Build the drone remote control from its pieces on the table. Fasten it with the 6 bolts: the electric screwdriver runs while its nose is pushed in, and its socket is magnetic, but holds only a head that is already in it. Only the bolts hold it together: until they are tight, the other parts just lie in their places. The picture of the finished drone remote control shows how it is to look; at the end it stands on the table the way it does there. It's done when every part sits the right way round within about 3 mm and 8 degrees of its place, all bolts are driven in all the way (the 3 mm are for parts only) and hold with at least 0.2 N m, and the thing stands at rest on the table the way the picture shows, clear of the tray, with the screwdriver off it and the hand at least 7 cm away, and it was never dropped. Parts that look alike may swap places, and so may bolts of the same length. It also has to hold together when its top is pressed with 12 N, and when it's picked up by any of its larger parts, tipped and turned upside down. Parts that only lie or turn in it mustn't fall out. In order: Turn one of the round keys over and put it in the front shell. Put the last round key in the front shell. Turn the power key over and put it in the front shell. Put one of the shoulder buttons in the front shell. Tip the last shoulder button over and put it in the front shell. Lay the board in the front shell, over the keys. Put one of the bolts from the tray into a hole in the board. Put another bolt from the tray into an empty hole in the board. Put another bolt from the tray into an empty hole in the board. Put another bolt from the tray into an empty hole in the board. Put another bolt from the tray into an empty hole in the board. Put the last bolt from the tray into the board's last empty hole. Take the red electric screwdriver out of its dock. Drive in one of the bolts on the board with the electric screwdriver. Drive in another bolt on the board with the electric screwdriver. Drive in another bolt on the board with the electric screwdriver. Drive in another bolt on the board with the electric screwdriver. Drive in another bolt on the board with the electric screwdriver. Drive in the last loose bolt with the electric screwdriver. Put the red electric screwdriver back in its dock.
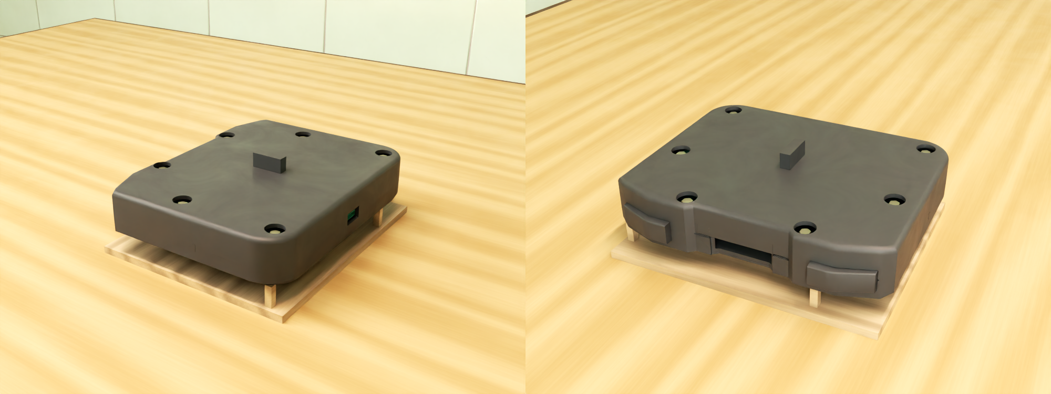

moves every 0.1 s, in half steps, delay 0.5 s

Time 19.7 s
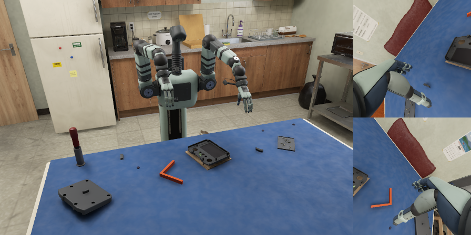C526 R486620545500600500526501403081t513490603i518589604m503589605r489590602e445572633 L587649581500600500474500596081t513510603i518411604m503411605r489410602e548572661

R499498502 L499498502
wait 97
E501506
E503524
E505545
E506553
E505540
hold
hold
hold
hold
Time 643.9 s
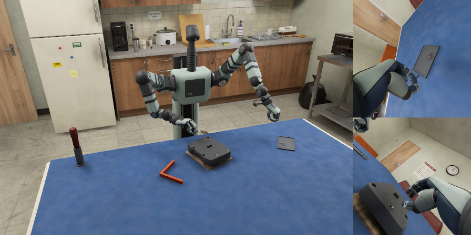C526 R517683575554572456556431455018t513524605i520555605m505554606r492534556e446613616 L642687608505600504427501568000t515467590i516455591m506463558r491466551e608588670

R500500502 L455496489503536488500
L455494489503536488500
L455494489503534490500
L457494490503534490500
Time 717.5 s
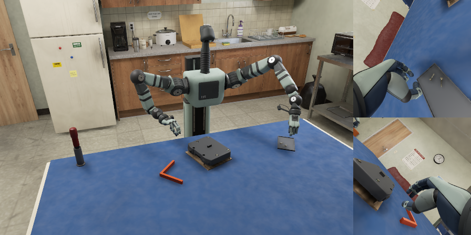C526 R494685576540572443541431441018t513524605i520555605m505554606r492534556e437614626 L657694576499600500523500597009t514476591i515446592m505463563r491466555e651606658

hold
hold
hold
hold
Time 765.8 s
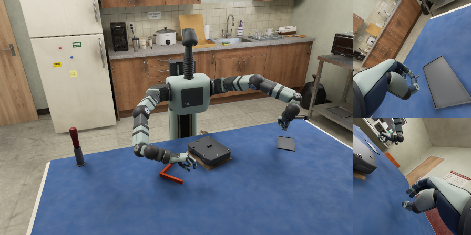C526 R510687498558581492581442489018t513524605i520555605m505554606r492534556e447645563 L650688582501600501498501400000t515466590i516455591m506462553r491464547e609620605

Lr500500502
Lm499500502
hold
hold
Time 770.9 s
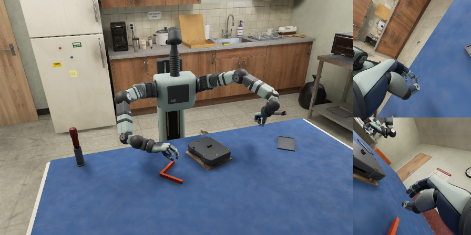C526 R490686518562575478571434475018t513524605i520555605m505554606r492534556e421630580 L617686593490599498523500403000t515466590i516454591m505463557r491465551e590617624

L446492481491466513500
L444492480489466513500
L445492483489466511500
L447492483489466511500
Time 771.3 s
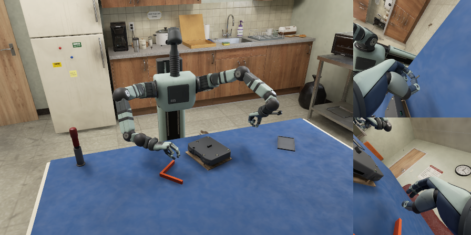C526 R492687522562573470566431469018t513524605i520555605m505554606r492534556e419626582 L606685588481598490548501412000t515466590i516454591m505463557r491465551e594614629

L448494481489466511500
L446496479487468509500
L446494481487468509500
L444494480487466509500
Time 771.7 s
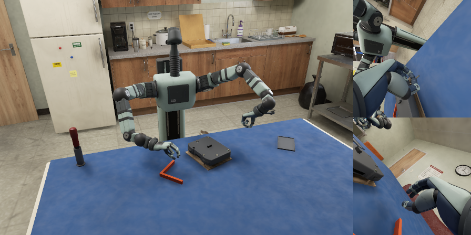C526 R492687522562573471566431469018t513524605i520555605m505554606r492534556e419626582 L593683583476595478568500427000t515466590i516454591m505463557r491465551e596610634

L442494480485466507500e498480520
L440492480485468505500
L439492482485466505500
L439494482485466505500
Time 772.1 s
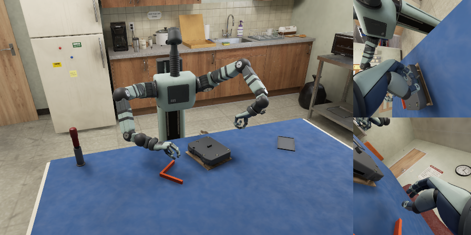C526 R492687522562573471566431469018t513524605i520555605m505554606r492534556e419626582 L582682578477590464585500447000t515466590i516454591m505463557r491465551e597606639

L440496480483466504500
L440496478484466502500
L438496478484468500500
L434498476484466498500
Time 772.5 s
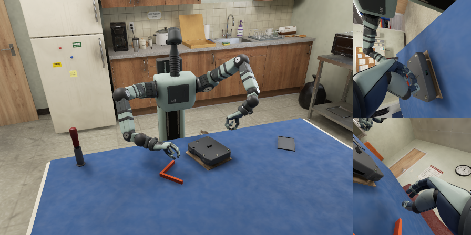C526 R492687522562573471566431469018t513524605i520555605m505554606r492534556e419626582 L569681572484585450595500470000t515466590i516455591m505463557r491465551e595600644

L434500476484466498500
L430500473484466498500t500498499
L426500473484466498500
L422502472486468497500
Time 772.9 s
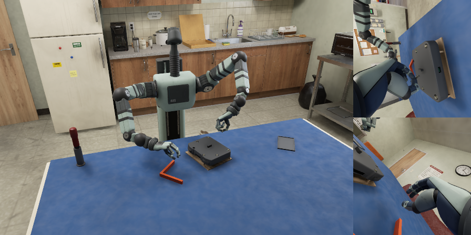C526 R492687522562573471566431469018t513524605i520555605m505554606r492534556e419626582 L556680567497578438600500496000t515466590i516455591m505463557r491465551e592596646

L419508470486470497500
L417514470488476497500e393506443
L426522473492486497500
L446526481496494500500
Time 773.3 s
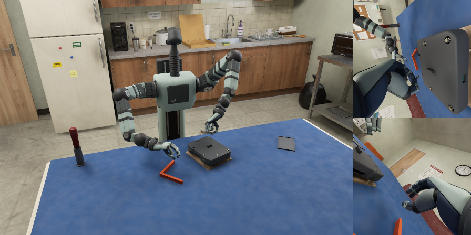C526 R492687522562573471566431469018t513524605i520555605m505554606r492534556e419626582 L542680560515571431598500521000t515466590i516455591m505463557r491465551e583592639

L469526489
L486518495
L496508500
hold
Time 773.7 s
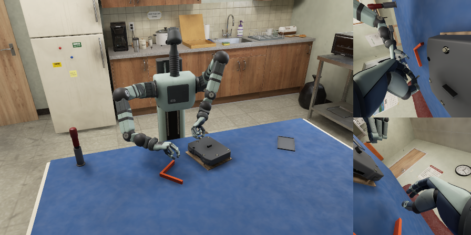C526 R491687522562573471566431469018t513524605i520555605m505554606r492534556e419626582 L524683554531564430592500540000t515466590i516455591m505463557r491465551e561591628

hold
hold
hold
hold
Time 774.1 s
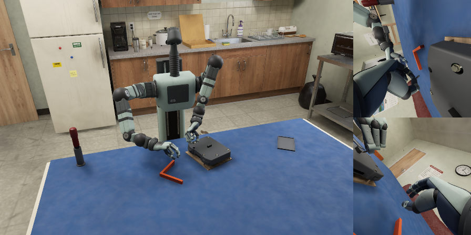C526 R492687522562573471566431469018t513524605i520555605m505554606r492534556e419626582 L518688551532564430591500542000t515466590i516455591m505463557r491465551e552595622

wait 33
L502500502
L501510506
L501520512500498500500
L501520512
L501518510
L501510508
hold
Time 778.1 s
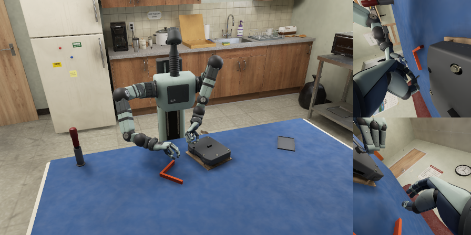C526 R492687522562573471566431469018t513524605i520555605m505554606r492534556e419626582 L518688551532563430591500542000t515466590i516455591m505463557r491465551e552595621

hold
hold
hold
hold
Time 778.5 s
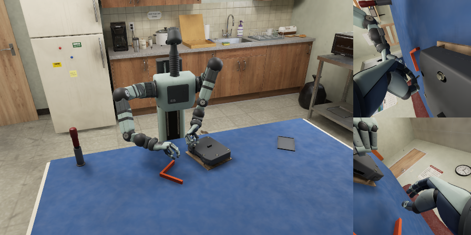C526 R492687522562573471566431469018t513524605i520555605m505554606r492534556e419626582 L518693553533564430591500542000t515466590i516455591m505463557r491465551e551597619

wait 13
L502502504
L502506504
L499510506498502500500
L499510506
L502508504
hold
Lt501498499
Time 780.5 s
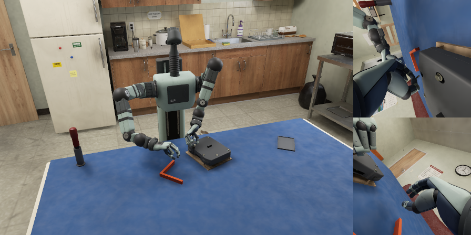C526 R492687522562573471566431469018t513524605i520555605m505554606r492534556e419626582 L518693553533564430591500542000t515466590i516455591m505463557r491465551e551598619

hold
hold
hold
Lt500498499
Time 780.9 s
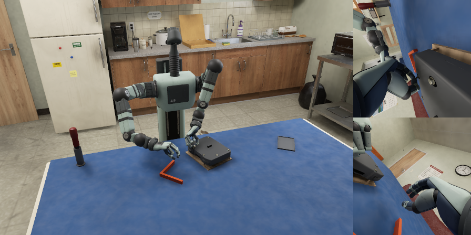C526 R492687522562573471566431469018t513524605i520555605m505554606r492534556e419626582 L518695554532563429591500542000t515466590i516455591m505463557r491465551e551599618

hold
hold
hold
hold
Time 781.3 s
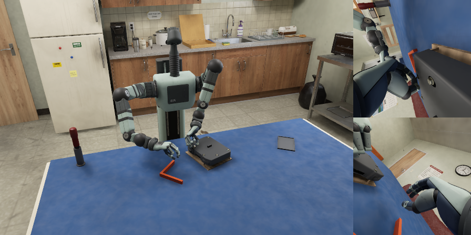C526 R492687522562573471566431469018t513524605i520555605m505554606r492534556e419626582 L518695554532563429591500542000t515466590i516455591m505463557r491465551e551600618

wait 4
L500500502
L500502502
L502502502502500500500
L502502502
L502502502
L502504502
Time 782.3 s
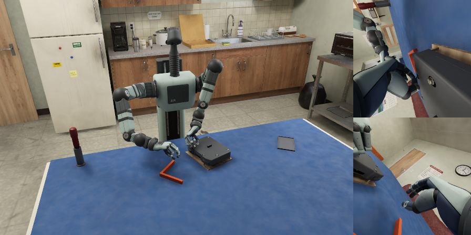C526 R492687522562573471566431469018t513524605i520555605m505554606r492534556e419626582 L518695554532563429591500542000t515466590i516455591m505463557r491465551e551600618

L500502502498500498500
L500500504494500497500i500501500
L500500504490500497500
L502500504486500495500
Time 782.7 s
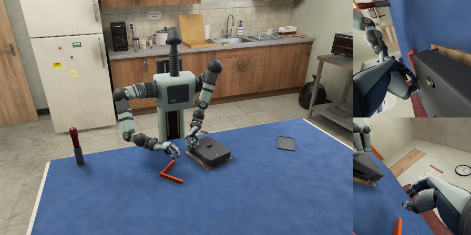C526 R492687522562573471566431469018t513524605i520555605m505554606r492534556e419626582 L518696554532564430591500542000t515466590i516455591m505463557r491465551e551600617

L500500504485500492500
L500498504485500492500
L499498506485500492500
L499500506485500492500i500502499
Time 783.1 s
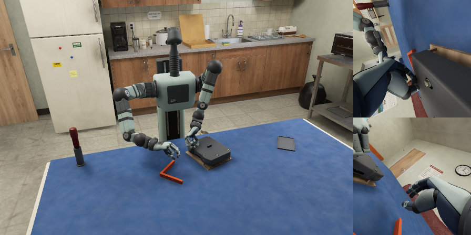C526 R492687522562573471566431469018t513524605i520555605m505554606r492534556e419626582 L518696554533562429591500542000t515466590i516455591m505463557r491465551e550601617

L499500506484500494500
L502500504486500495500
L502500504487500493500
L500500504487500493500
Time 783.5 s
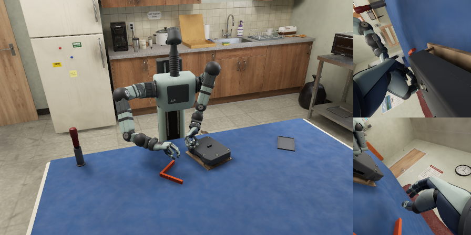C526 R492687522562573471566431469018t513524605i520555605m505554606r492534556e419626582 L518696554536552423591500542000t515466590i516454592m505463557r491465551e547602615

L500500504490500497500t500499500i500501500
L500500504t500501500i500499500
hold
hold
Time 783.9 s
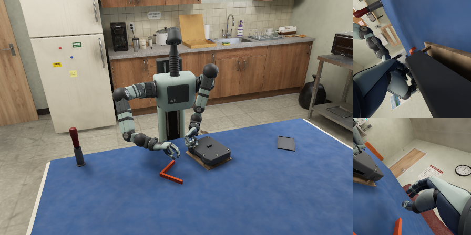C526 R492687522562573471566431469018t513524605i520555605m505554606r492534556e419626582 L517696554538542417591500542000t515466590i516454592m505463557r491465551e544605613

Lt500502500i499498500
Lt500503500i499497500
Lt500507501i499494500m500500501r500500501
Lt500507500i499494500m500500502r500501502
